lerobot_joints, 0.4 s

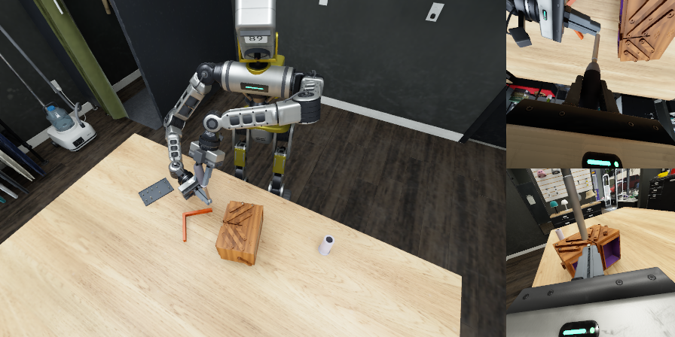R joints 27 38 -40 89 -52 31 -84, 534 -88 170, 50 86 -9, 87 -50 0, 2. L joints 110 4 -100 79 -97 67 -121, 541 -80 326, 51 -18 -84, 34 94 0, 29. Torso joints 426. Base. Camera 969 240 1000, -60 -18 -78, -25 97 -3
{"right_j1.pos": 27.1, "right_j2.pos": 38.4, "right_j3.pos": -40.5, "right_j4.pos": 88.8, "right_j5.pos": -52.1, "right_j6.pos": 30.7, "right_j7.pos": -84.1, "right_grip.pos": 2, "left_j1.pos": 109.9, "left_j2.pos": 4.3, "left_j3.pos": -100.2, "left_j4.pos": 79.4, "left_j5.pos": -96.9, "left_j6.pos": 67.2, "left_j7.pos": -120.6, "left_grip.pos": 26, "t1.pos": 425.7, "forward.pos": 0.0, "left.pos": 0.0, "turn_left.pos": 0.0}

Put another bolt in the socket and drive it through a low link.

{"right_j1.pos": 28.1, "right_j2.pos": 39.9, "right_j3.pos": -41.3, "right_j4.pos": 91.0, "right_j5.pos": -52.7, "right_j6.pos": 29.5, "right_j7.pos": -81.6, "right_grip.pos": 0, "left_j1.pos": 110.0, "left_j2.pos": 4.3, "left_j3.pos": -100.2, "left_j4.pos": 79.5, "left_j5.pos": -97.0, "left_j6.pos": 67.3, "left_j7.pos": -120.4, "left_grip.pos": 18, "t1.pos": 425.8, "forward.pos": 0.0, "left.pos": 0.0, "turn_left.pos": 0.0}
